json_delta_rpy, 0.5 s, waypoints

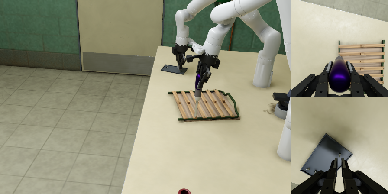R 538 -413 47, 1 0 -100, -40 92 0, 10. L 446 130 208, 21 4 -98, 22 -97 1, 36. Camera 543 1535 884, 9 -87 -48, -99 -12 3

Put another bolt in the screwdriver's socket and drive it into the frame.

{"right": {"position": {"x": 0.8, "y": -0.1, "z": -13.2}, "rotation": {"roll": 0.0, "pitch": 0.0, "yaw": -4.5}, "grip": 0.12}, "left": {"position": {"x": 1.7, "y": 1.1, "z": 0.3}, "rotation": {"roll": 0.0, "pitch": -0.1, "yaw": 0.0}, "grip": 0.00}}
